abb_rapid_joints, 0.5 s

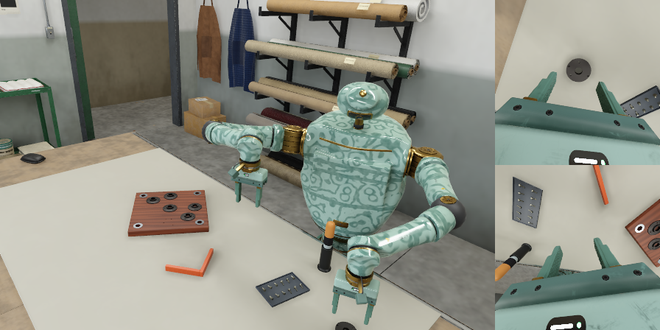R joints 114 62 -85 119 146 -125 102, 441 -280 233, 0 0 -100, 0 -100 0, 60. L joints 101 17 -100 64 122 -95 76, 622 117 75, 0 0 -100, 0 -100 0, 76. Torso joints 230. Base. Camera 1447 140 863, -84 -36 -42, -41 91 4
T_ROB_R: MoveAbsJ [114.4,62.2,-85.3,119.2,145.8,-125.0,102.3], vmax, fine, tool0;
T_ROB_R: g_MoveTo 60.2;
T_ROB_L: MoveAbsJ [101.3,17.0,-100.3,64.4,121.8,-94.9,76.1], vmax, fine, tool0;
T_ROB_L: g_MoveTo 75.8;
Set_torso [229.7];
Set_base [0.0,0.0,0.0];

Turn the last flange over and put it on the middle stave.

T_ROB_L: MoveAbsJ [96.6,15.3,-100.4,60.8,117.5,-91.1,73.3], vmax, fine, tool0;
T_ROB_L: g_MoveTo 73.8;
